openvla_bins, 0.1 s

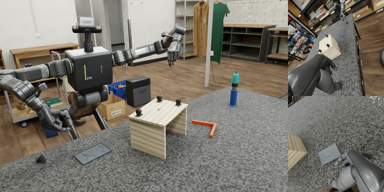R -349 123 1011, 64 30 70, 14 86 -50, 26, tips 15 19 124, 15 75 125, 7 44 74, -10 40 66, -21 39 60. L 174 -202 1400, 4 93 35, 42 -34 84, 22, tips 15 -21 124, 15 -72 126, 7 -44 74, -10 -40 66, -22 -39 59. Base. Camera 600, -4 -93 -35

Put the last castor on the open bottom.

114 139 123 114 136 130 69 128 128 128 128 128 128 128 128 128 128 128 128 128 128 128 128 128 128 128 128 128 57 128 128 128 128 128 128 128 128 128 128 128 128 128 128 128 128 128 128
